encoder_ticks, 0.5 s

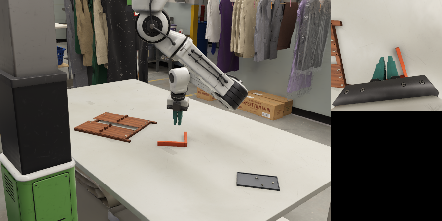R joints 40 51 -104 114 -136 87 38, 634 196 74, 11 10 -99, 62 -78 -1, 10. Torso joints 501. Base. Camera -409 -952 644, 61 72 -32, 77 -64 3
2508,2630,860,3340,503,3037,2485,10,501,0,0,2048

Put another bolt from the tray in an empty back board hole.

2730,2593,837,3399,475,3132,2749,10,500,0,0,2048
